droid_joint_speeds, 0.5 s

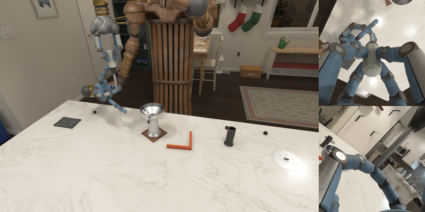R joints 88 22 -76 107 120 -71 18, 620 -208 1029, 34 91 23, 94 -35 0, 0, tips 0 -8 162, 131 0 169, 0 9 162, -131 0 168. L joints -2 108 -84 75 106 -100 -23, 619 -211 1213, 1 0 -100, 23 97 0, 27, tips 0 23 177, 23 1 178, 0 -24 177, -23 0 178. Torso joints 288. Base. Camera 1384 189 1434, -83 -18 -53, -19 98 -5

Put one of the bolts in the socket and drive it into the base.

[0.00, 0.00, 0.00, 0.00, 0.00, 0.00, 0.00, 1.00, 0.000, 0.000, 0.000, 0.000, 0.000, 0.000, 0.000, 0.000, 0.000, 0.000, 0.000, 0.000, -0.02, 0.00, 0.00, -0.01, 0.00, 0.00, 0.00, 0.94, 0.000, 0.000, 0.000, 0.000, 0.000, 0.000, 0.000, 0.000, 0.000, 0.000, 0.000, 0.000, 0.000, 0.000, 0.000, 0.000]
